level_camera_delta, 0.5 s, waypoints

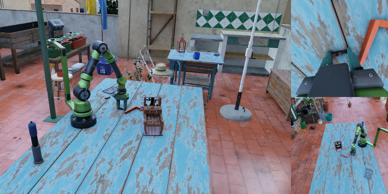R -148 795 1597, 0 100 0, 93 0 -37, 45. Camera 811, 2 40 92, 100 -4 0

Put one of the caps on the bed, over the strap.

R516447489499509500490
